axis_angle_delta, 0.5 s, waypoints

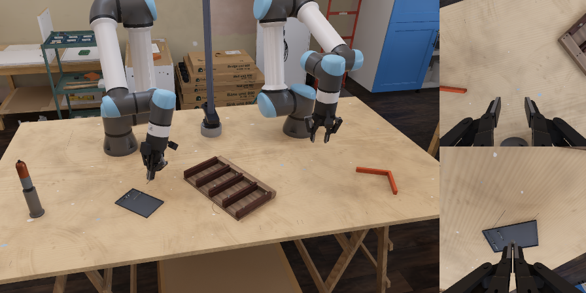R 420 -294 861, 18 -25 -95, 82 57 1, 2. L 430 330 951, 0 0 -100, -26 -97 0, 40. Camera 1469 -268 1615, -83 18 -53, 20 98 1

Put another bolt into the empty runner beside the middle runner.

right position: -3.2 11.3 2.5; rotation: 0.82 0.44 -0.37 36.8; gripper: 0.0
left position: 0.0 0.0 0.0
